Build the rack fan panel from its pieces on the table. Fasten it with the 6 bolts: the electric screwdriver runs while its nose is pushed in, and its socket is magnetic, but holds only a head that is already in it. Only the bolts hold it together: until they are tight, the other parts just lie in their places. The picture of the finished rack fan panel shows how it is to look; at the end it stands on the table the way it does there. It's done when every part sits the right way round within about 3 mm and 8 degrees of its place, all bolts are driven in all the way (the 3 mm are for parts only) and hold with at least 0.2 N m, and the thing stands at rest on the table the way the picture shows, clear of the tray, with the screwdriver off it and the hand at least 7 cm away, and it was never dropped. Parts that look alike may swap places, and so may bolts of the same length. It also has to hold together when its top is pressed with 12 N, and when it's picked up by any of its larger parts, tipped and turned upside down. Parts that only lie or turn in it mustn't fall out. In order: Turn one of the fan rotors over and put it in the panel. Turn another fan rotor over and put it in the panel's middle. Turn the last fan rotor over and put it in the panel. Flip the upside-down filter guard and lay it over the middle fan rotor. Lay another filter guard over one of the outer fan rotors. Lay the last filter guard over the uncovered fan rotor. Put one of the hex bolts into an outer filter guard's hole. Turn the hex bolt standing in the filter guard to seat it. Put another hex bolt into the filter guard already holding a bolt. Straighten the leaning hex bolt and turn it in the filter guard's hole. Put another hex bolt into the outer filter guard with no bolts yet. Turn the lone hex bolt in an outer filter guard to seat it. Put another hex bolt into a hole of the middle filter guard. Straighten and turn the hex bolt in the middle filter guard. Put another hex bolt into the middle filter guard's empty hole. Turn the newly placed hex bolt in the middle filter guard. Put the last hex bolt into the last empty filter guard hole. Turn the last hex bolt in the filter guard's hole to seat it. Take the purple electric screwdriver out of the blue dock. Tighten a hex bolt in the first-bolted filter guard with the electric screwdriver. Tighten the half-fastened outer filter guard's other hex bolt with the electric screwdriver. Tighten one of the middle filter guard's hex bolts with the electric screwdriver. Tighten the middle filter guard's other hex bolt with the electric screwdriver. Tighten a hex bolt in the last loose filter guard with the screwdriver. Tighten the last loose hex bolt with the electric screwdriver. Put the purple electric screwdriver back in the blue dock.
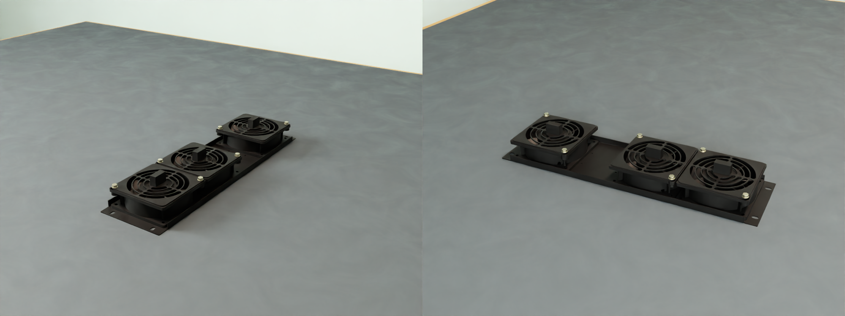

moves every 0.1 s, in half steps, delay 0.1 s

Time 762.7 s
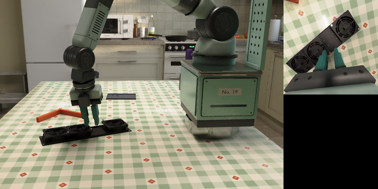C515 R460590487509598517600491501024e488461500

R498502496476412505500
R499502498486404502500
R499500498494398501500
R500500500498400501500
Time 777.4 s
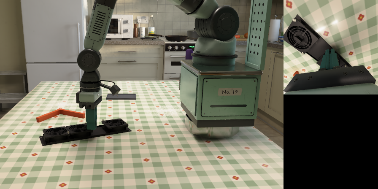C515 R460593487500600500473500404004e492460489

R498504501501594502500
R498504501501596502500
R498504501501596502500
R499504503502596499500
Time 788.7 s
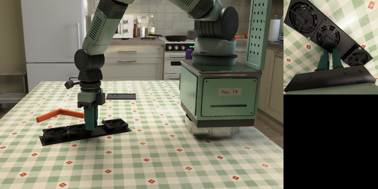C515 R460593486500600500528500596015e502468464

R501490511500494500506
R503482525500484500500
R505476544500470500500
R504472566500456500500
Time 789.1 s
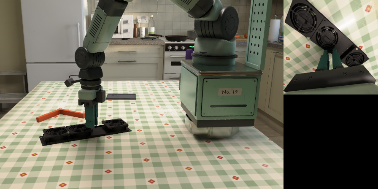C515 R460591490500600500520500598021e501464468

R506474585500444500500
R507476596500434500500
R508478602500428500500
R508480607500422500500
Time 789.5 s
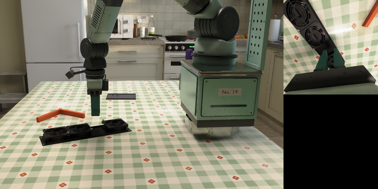C515 R461586506499600500484500599021e497458481

R507482605500418500500
R508486607502414499500
R508488607502412499500
R509490604500408500500
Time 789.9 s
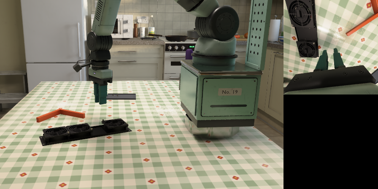C515 R463582528499600500432499573021e494452502

R506492599500408500500
R508496598500408500500
R508498593500410500500
R506500590500410500500
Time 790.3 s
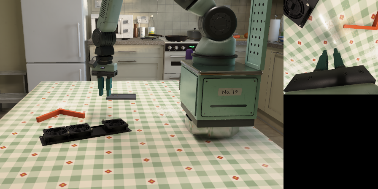C515 R464580550499600500401499513021e494450525

R505504586500408500500
R507506583502408499500
R508506580502408499500
R507506576500408500500
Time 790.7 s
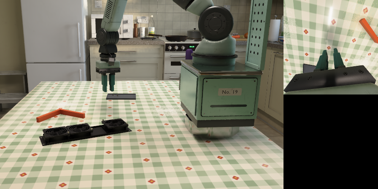C515 R466581571500600500419500442021e498452547

R506508574500408500500
R507510567500410500500
R508512565500408500500
R507512563500408500500
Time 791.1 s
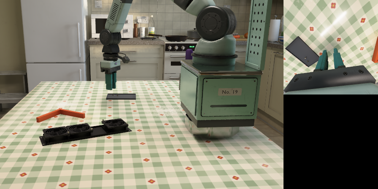C515 R467583586500600500474500403021e504456563

R506514561500408500500
R507514558500406500500
R506514552500408500500
R506516550501408502500
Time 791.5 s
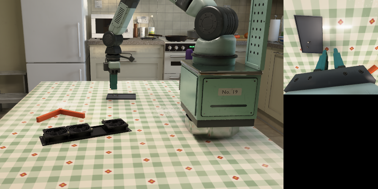C515 R469585597500600500534500406021e509460573

R507518548500408500500
R506518546500408500500
R507518543500406500500
R506520541501408502500
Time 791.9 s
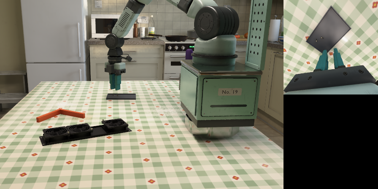C515 R470589608500600500585500448021e516467584

R504518538501412502500
R506516532500422500500
R505512524500438500500
R502508514500460500500
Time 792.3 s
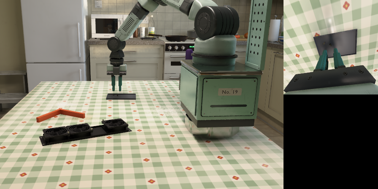C515 R471593616500600500600500509021e523475592

R502506508500476500500
hold
hold
R500500500
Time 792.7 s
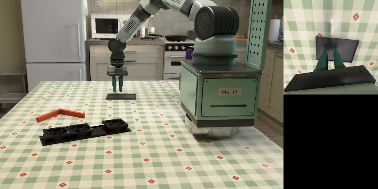C515 R471594618500600500595500530021e525478594

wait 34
R500502500500500500490
R500506500
R500512500500498500500
R502518499
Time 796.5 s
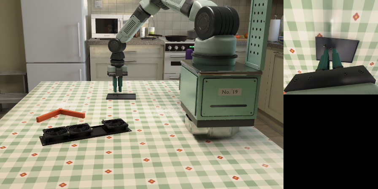C515 R471595618500600500596500530011e524479594

R502522499
R500522500
R500518500
R500512500
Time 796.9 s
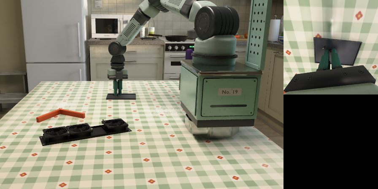C515 R472599618500600500595500530011e524481595

R500508500500498500488
hold
hold
R500502500
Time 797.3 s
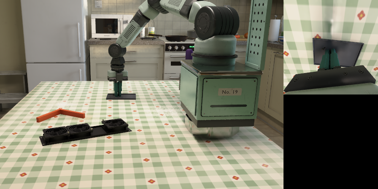C515 R472600618500600500595500531006e523483595

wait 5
Re490494493
hold
R500500500
R503498501
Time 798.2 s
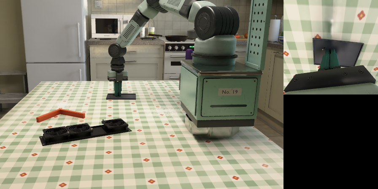C515 R472600618500600500595500531006e522482594

R507498501
R512498501
R512500501
R507502501500500500514
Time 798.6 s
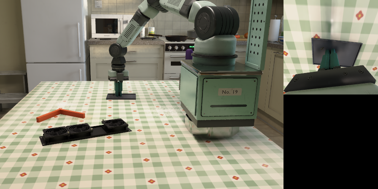C515 R473600618500600500595500531006e523481594

R503502501500500500504
hold
R500498500
R500494500500500500512
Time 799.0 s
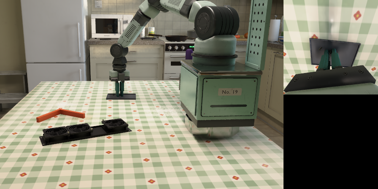C515 R474600618500600500595500531010e523481595

R497488508
R494484516
R494484520
R493488519
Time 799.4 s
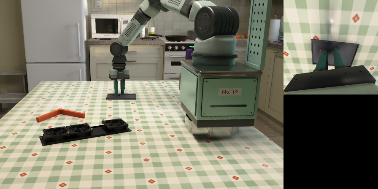C515 R473598620500600500595500531022e524480595

R497494512
R498498505
hold
hold
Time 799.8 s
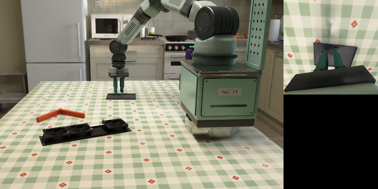C515 R472596623500600500595500531022e524481595

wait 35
R500502500500500500489
R500504500
R500508500500502500500
R500510500
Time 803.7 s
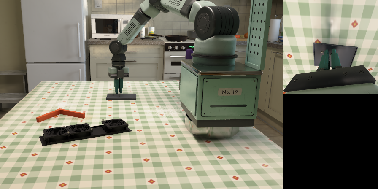C515 R472597623500600500595500531011e524482595

R500512500500502500500
R500514500
R500512500
R498508501
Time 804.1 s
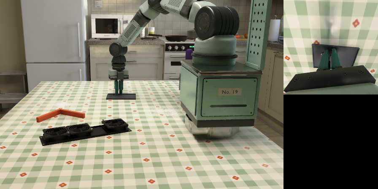C515 R473600623500600500596500530011e524483596

R498504501500500500489
R500502500
hold
hold
hold
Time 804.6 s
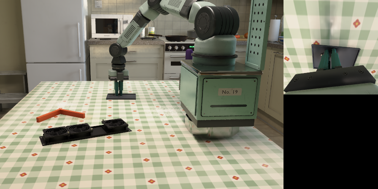C515 R472600623500600500596500530011e523484596

hold
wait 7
Re487494491
hold
hold
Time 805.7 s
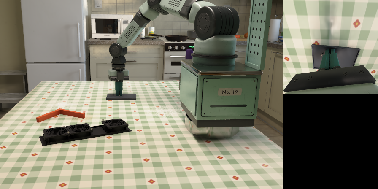C515 R472600623500600500596500530006e523483595

hold
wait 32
R502500499
R501494497500502500500
R502486486497510499500
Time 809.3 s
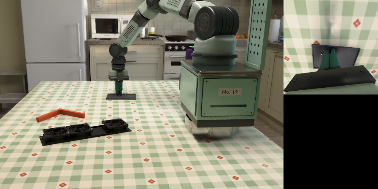C515 R473600622500600500596500529006e522482594

R504476470492522497500
R504468447486538493500
R502460424479554488500
R499460403473566484500
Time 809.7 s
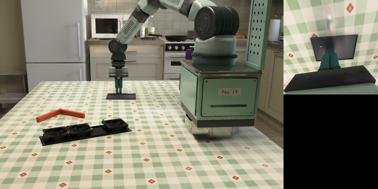C515 R473595614502600492600499509006e522478593

R495462394471574480500
R490466392473576475500
R485468392473574471500
R479472388474574468500
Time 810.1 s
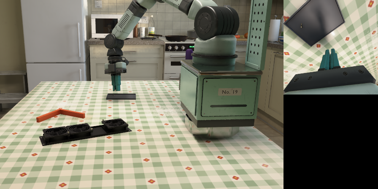C515 R472587592507595471589480459006e519471588

R476478390474572463500
R474482391475568461500
R472484392477566455500
R469488391478564453500
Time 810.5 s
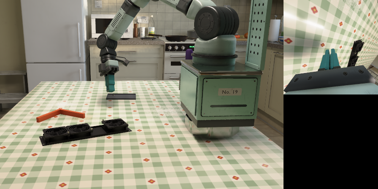C515 R466582566512584447542447426006e510471581

R465492391478562448500
R463494392481560445500
R461496392482556442500
R460500399482550442500
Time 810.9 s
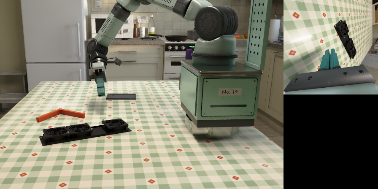C515 R459580546515572432491432427006e502475575

R459502398483548440500
R458504400485544439500
R459506402485542439500
R461508401486538436500
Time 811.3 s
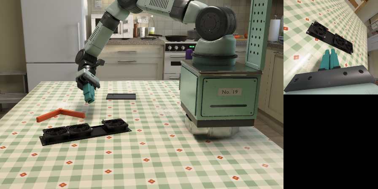C515 R449581522518553417434444450006e489487564

R461510401487534433500
R462514403487530433500
R462518408488528435500
R468518427491522447500
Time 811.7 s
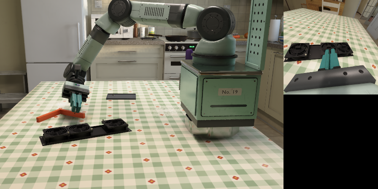C515 R442583503520537409408475470006e483497556

R477520445492516460500
R486518465495510476500
R492514484497506488500
R496506495
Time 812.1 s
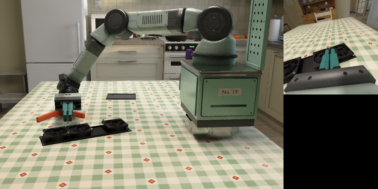C515 R438587493519527406402500480006e480510548

hold
hold
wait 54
R500502500
R500504500
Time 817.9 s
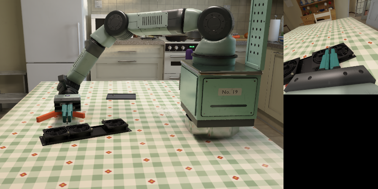C515 R438588493519527405402499481006e480510548

R500504500
R501504502
R501506502
R500508500
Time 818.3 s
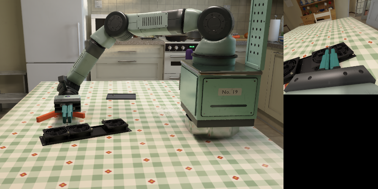C515 R438589493519527405402500481006e480511548

R500506500
R500506500
hold
R500504500
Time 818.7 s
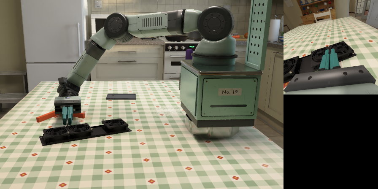C515 R438590493519527405402500481006e480512548

R500504500
R500504500
hold
R500502500
